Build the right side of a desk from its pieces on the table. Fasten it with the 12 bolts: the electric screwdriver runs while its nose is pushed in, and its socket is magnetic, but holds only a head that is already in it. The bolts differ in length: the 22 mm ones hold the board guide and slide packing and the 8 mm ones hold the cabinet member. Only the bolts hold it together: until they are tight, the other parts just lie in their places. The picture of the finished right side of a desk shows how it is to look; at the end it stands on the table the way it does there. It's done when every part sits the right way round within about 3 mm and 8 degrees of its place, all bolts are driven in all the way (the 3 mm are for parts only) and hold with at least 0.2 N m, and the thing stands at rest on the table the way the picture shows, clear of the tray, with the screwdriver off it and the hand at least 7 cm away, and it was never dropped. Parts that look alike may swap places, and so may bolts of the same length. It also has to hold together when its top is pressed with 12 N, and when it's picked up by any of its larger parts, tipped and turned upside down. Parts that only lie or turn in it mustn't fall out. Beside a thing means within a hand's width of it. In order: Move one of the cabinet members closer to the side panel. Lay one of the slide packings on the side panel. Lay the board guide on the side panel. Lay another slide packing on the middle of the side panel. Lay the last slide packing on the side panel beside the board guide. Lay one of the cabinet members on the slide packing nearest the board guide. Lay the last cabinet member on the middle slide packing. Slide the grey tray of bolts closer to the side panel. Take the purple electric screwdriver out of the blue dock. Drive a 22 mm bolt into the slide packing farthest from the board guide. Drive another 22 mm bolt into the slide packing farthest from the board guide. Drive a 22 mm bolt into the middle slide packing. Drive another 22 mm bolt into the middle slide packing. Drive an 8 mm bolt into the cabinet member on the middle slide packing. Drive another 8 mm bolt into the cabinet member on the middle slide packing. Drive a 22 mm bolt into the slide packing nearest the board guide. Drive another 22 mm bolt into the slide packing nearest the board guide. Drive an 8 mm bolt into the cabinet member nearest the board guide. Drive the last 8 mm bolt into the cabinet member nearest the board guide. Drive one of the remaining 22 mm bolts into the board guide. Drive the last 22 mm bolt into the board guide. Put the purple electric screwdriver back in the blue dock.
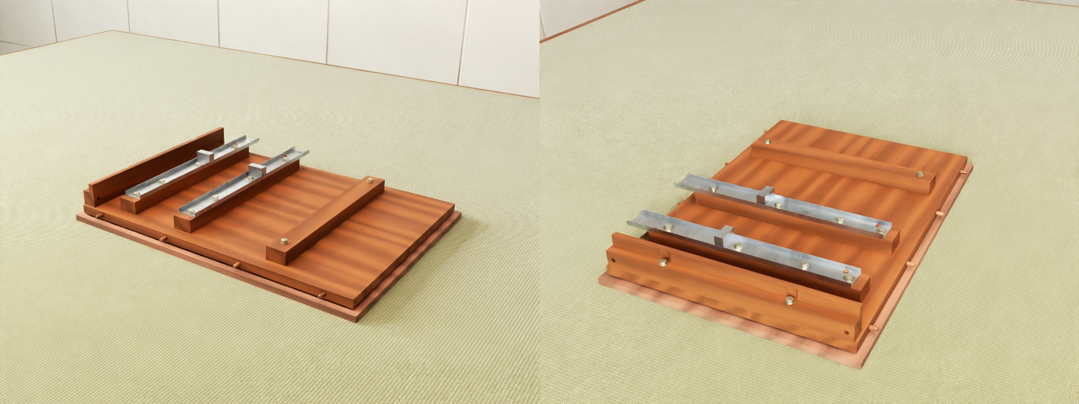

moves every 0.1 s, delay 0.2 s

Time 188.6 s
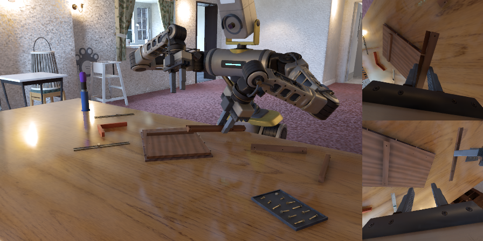C515 R500546522502590456559464428044e456524597 L531569493463580546532558425024e613553493

R502506496 L472487538519495508500e491515506
R500504499500500500505 L472486537519495507500
L473485535519495507500
L475487531517496506500
L478489526514497505500
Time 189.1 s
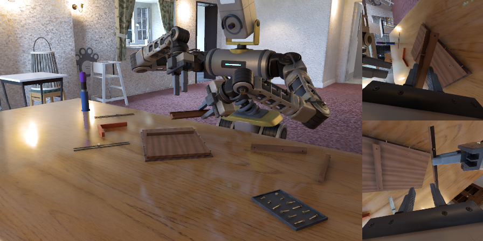C515 R501547520502589455556462427039e457525596 L516561513447553566527584454024e608562497

L484492519510498504500
L491495512507499503500
L496497505
hold
L500500500
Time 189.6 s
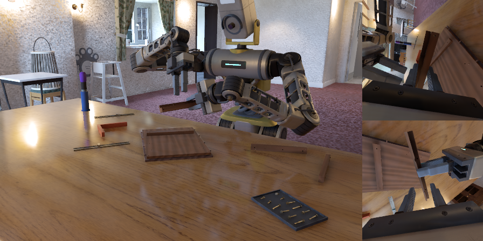C515 R501547520502589455556462427039e457525596 L509557523442538573523593470024e603567500

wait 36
R500501499
R500503499
R500506498
R499509496
R499511494500499501500
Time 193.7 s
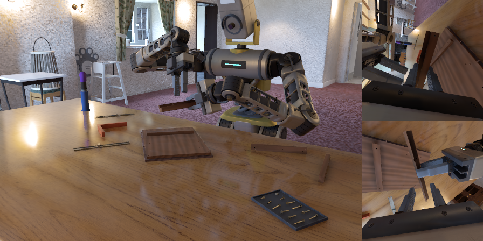C515 R501548520502589455556462427039e457526596 L509557523442538572523593470024e603567500

R500512493
R501512494500500501500
R501511495
R500508495
R500507496
